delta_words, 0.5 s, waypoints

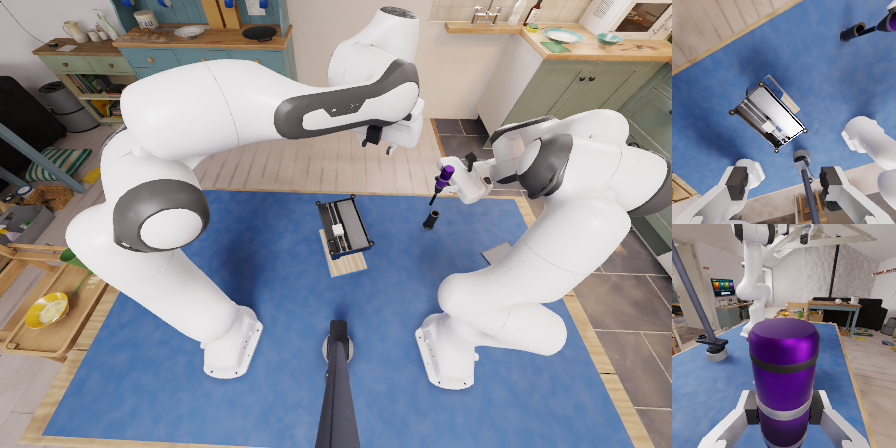R 372 614 583, -96 1 -27, -27 0 96, 37. L 111 422 535, 0 100 0, 89 0 -45, 62. Camera 901, 0 83 55, 100 0 0

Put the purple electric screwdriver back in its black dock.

R right 45 down 80 away 9 cw 3 close 10 L right 0 tipaway 0
